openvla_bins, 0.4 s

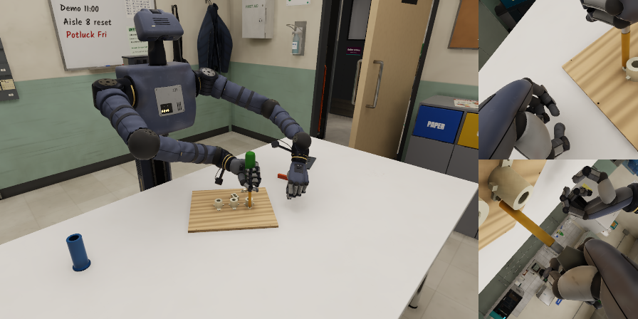R 52 94 988, 22 47 -86, 96 4 26, 0, tips 36 63 103, 20 34 73, 5 33 72, -9 28 69, -21 28 68. L 188 143 1115, -17 89 41, 8 -41 91, 4, tips 18 -33 106, 18 -61 108, 6 -44 74, -10 -40 66, -21 -39 59. Camera 624, 0 -91 -41

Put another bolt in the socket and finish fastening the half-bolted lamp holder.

128 127 128 128 128 128 0 128 128 128 128 128 128 128 129 129 128 128 128 128 128 128 128 128 128 128 128 128 9 128 128 128 128 128 128 128 128 128 128 128 128 128 128 128
